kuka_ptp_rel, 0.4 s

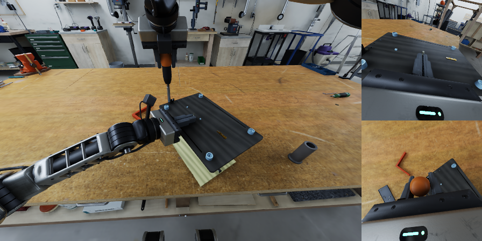R joints 124 6 -102 75 -83 78 -116, 536 29 326, 50 3 -87, 7 -100 0, 34. L joints 42 38 -60 125 -147 27 23, 423 -47 187, 48 -87 -15, -88 -48 0, 2. Torso joints 329. Base. Head -2 42. Camera 123 -3 449, 74 -3 -67, -3 -100 0

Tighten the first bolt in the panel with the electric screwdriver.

R: PTP_REL {A1 -0.88, A2 0.06, A3 -0.58, A4 0.86, A5 -0.83, A6 -0.96, A7 0.88}
R: GRIP(24.6)
L: PTP_REL {A1 0.04, A2 0.02, A3 -0.03, A4 -0.07, A5 0.07, A6 -0.07, A7 -0.02}
L: GRIP(0.1)
